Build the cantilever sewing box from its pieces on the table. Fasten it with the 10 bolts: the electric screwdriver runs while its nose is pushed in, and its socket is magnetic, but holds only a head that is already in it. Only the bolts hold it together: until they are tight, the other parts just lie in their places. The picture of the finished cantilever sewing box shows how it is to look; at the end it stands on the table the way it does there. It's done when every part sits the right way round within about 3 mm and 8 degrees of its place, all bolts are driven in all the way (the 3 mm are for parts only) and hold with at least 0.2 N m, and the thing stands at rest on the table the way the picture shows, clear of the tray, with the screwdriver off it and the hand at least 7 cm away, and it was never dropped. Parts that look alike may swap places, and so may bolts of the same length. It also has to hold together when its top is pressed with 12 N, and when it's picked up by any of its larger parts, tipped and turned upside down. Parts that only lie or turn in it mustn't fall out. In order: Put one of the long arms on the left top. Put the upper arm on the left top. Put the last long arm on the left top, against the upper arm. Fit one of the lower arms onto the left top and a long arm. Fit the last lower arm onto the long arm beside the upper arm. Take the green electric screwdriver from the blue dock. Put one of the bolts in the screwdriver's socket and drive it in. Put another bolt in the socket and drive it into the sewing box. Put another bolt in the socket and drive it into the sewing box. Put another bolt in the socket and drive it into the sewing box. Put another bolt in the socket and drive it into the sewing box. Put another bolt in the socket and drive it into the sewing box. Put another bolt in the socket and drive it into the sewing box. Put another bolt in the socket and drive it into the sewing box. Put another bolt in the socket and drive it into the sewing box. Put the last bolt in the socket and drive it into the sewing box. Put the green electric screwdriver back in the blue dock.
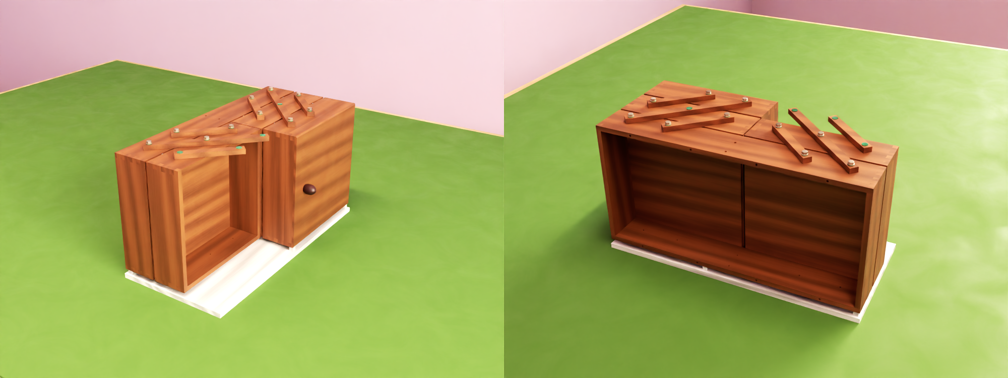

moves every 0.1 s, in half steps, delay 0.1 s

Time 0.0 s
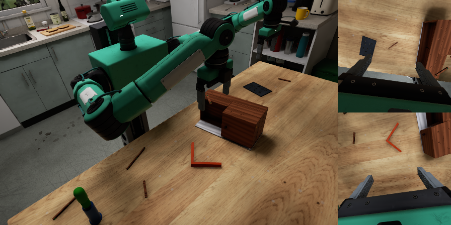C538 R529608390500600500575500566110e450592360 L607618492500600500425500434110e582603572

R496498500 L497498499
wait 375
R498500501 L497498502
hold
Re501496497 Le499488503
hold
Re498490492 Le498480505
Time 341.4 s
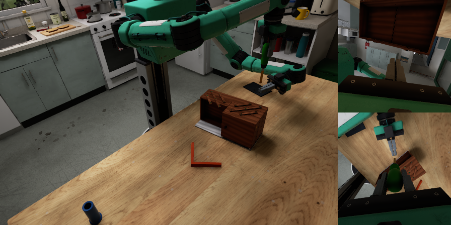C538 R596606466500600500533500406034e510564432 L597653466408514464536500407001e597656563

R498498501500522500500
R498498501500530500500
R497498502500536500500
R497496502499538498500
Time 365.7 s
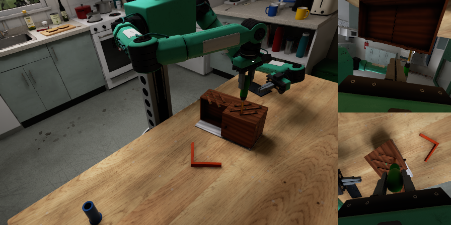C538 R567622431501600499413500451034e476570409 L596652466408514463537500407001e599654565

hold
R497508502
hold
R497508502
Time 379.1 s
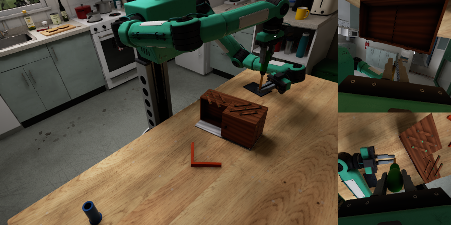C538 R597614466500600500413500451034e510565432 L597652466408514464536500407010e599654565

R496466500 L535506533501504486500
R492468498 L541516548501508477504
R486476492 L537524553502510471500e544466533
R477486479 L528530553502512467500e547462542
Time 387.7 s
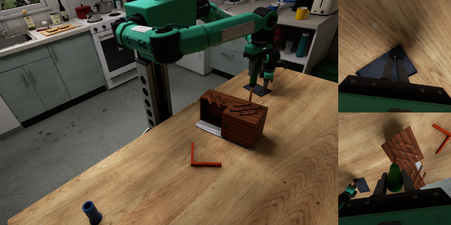C538 R581619448500600500413500451034e492568418 L633697534500600500477500403011e615625624

R498506501 L497508499
R498508501 L497502499500500500500
R497508499
R497510499 L499500498500500500495
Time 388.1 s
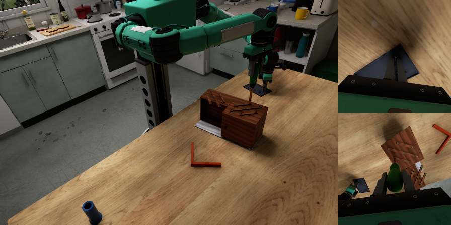C538 R581619449500600500413500451034e493568418 L633699534500600500476500403005e614626624

hold
R498508501 L498500501
hold
hold
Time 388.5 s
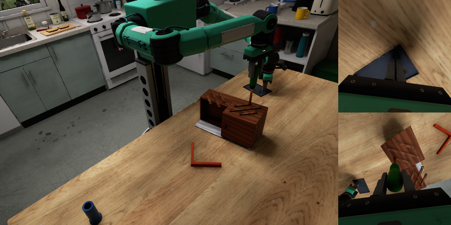C538 R581621448500600500413500451034e492569417 L633699534500600500476500403001e614626624

hold
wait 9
R496502500 L498494501
R497508502 L498486501
R497510502 L497472495496504500500
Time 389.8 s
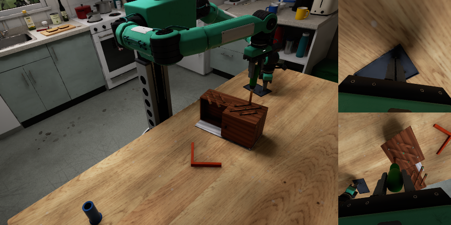C538 R581621448501600499413500451034e492569417 L633698534500600500476500403001e614626624

R497510502 L490458483490512503500
R497510502 L484454472485520506500
L480460465481526506500
L478470462478528506500
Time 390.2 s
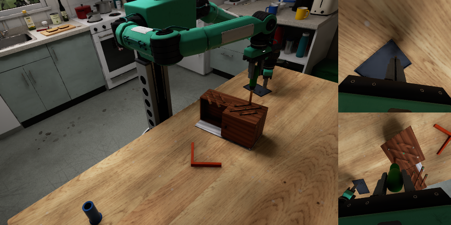C538 R581622449501600499413500451034e493569417 L631690530497600492466491406001e615624625

L479476459478528506500
L479478459478528506500
L477478460478528506500
L477478460477528504500
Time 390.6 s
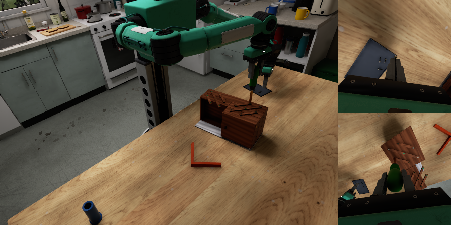C538 R581622449501600499413500451034e493569417 L627685522489597477448475418001e615623625

L477478460476526502500
R497508502 L477478463475526500500
L477478463475526500500
L477476463475526500500
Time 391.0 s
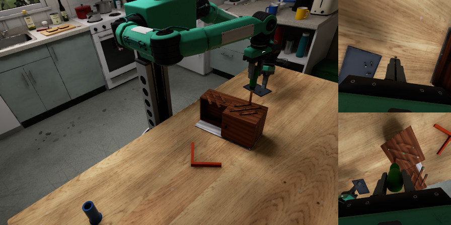C538 R581622449501600499413500451034e493569417 L622681513482591463434461436001e615624625

L478476462474524499500
L478478462473524497500
L477480463473524497500
R497508502 L479478463473524497500
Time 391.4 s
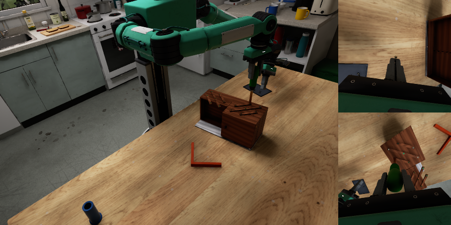C538 R581622449501600499413500451034e493569417 L618677505475583450423452458001e614627624

L479478463472522495500
L479476463471522493500
L479474463471520493500
L479472463471520493500
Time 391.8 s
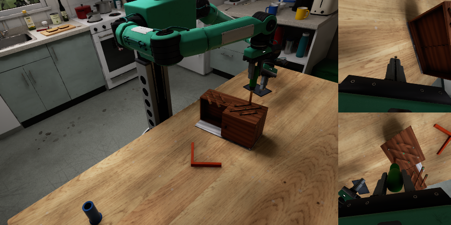C538 R581622449501600499413500451034e493569418 L614672497468572439416449483001e613630622

L478472462470520492500
L478474462470518492500
L477476463470516492500
R497508502 L478476464469516490500
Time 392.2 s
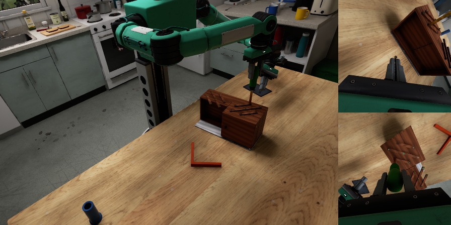C538 R581622449501600499413500451034e493570417 L609667489463560429412452506001e611636619

L479478463470516487500
L481478462468514488500
R496508500 L479478463468512488500
L479478466468512488500
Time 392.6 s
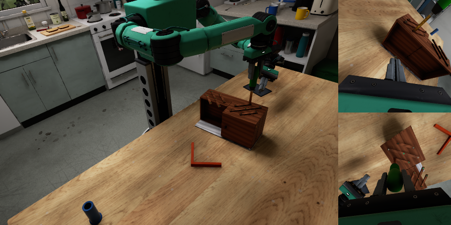C538 R581622449501600499413500451034e493570417 L605662481459546421410464526001e607642615

L478476464468510488500
L478476464468510488500
R497506502 L479474466469508485500
L479474466469508485500
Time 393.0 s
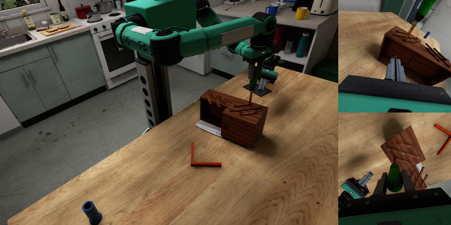C538 R581622449501600499413500451034e493570417 L601657473456530416411480540001e602650610

R498506501 L479474466467508486500
R498508501 L484478472473506490500
L487484482482504492500
L492490491488502495500
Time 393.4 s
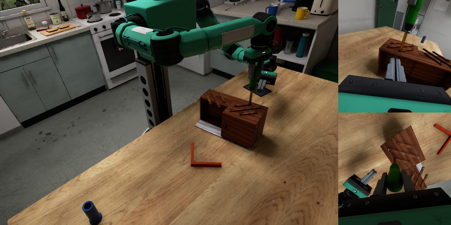C538 R581623448500600499413500451034e493570418 L598653467453516413412497547001e595658603

L495496496495502498500
hold
hold
hold
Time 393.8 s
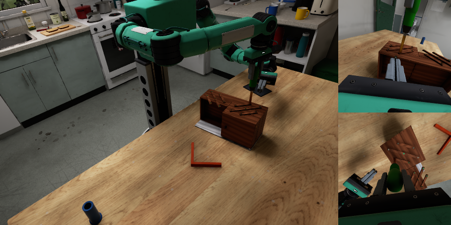C538 R581623449500600499413500451034e493570418 L597652466452513413412500548001e594659601

hold
hold
R496508500
hold
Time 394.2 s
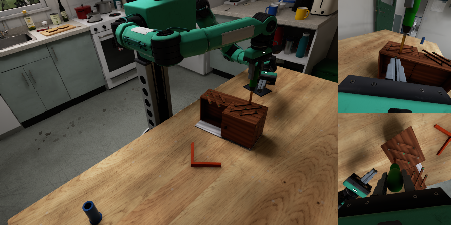C538 R581623448500600499413500451034e493570418 L597652466452514413412500548001e594659601

hold
hold
hold
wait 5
R494476501
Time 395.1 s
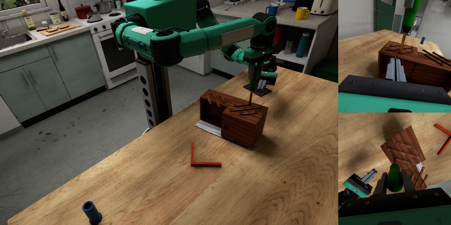C538 R581623448501600499413500451034e493570417 L597652466452514413412500548001e594659601

R493430499
R498410504500498500500
R504422511500494500500
R517454525500484500500
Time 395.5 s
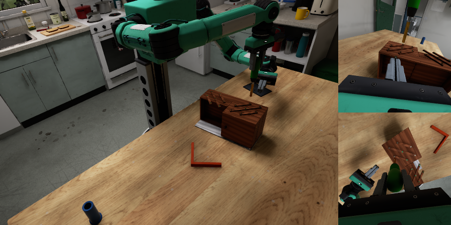C538 R581610449500600500413500450034e492564418 L597652466452514413412500548001e594659601

R532476537500476500500
R541490548500470500500
R542496554500466500500
R538498552499468498500
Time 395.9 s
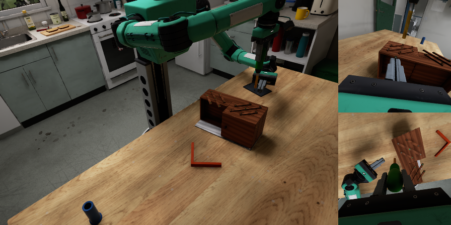C538 R588606457500600500424500435034e500561424 L597652466452514413412500548001e594659601

R534498548499470498500
R523498537499476498500
R515496522500486500500
R505496509502494499500
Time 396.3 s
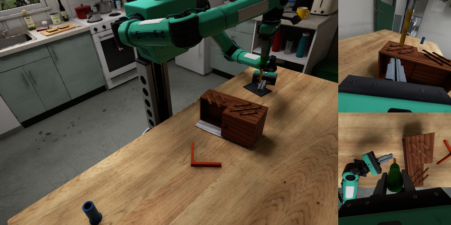C538 R596606466500600499439499421034e509561431 L597652466452513413412500548001e594659601

R499496503
hold
hold
hold
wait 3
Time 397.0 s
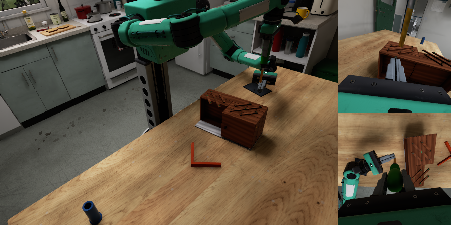C538 R596606467500600500440500420034e510562432 L597652466452514413412500548001e594659601

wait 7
R497498502
R498504501
R500514500
R502524499
R500528500
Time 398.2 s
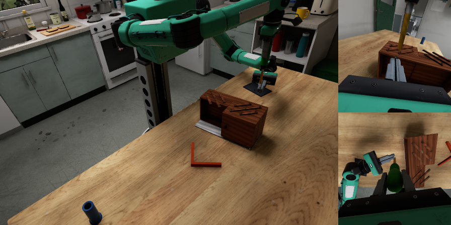C538 R597608467500600500440500420034e510563432 L597652466452514413412500548001e594659601

R497524499
R497516499
R497508499
R496508500
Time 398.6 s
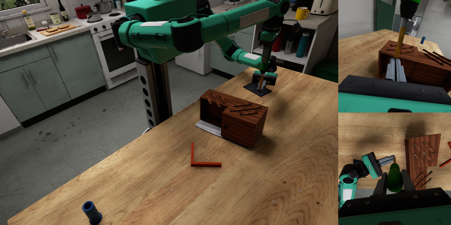C538 R597613467500600500440500420034e511565432 L597653466452514413412500548001e594659601

R496510500
R497510499
R497508499
R497510499
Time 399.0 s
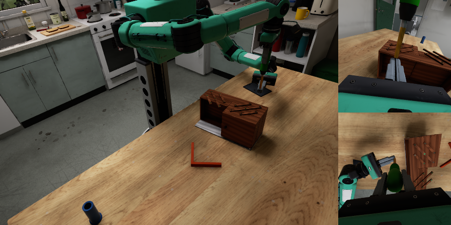C538 R597614466501600500440500420034e510566432 L597653466452515413412500548001e594659601

hold
R497510502
hold
R496508500
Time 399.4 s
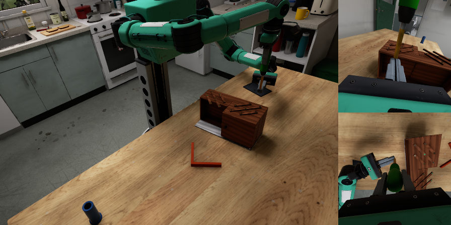C538 R598615466500600500440500420034e511566432 L597653466452515413412500548001e594659601

R497504499
R498500501500500500500
R498496501
R497494502
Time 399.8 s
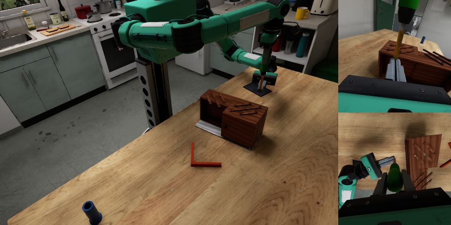C538 R598615466500600500440500420034e511566432 L597652466452514413412500548001e594659601

hold
L496496500
hold
hold
hold
